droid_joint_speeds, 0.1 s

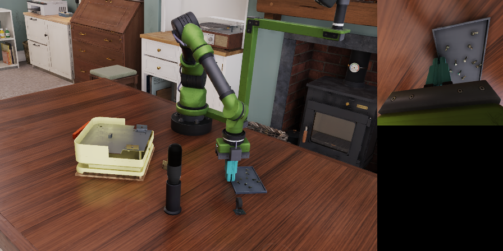R joints -26 41 40 107 -49 52 23, 221 350 775, -1 2 -100, -75 66 2, 3. Camera 1057 870 1362, -70 -59 -40, -66 75 5

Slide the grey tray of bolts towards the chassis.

[0.12, -0.01, -0.01, 0.02, 0.02, -0.01, -0.13, 1.00]
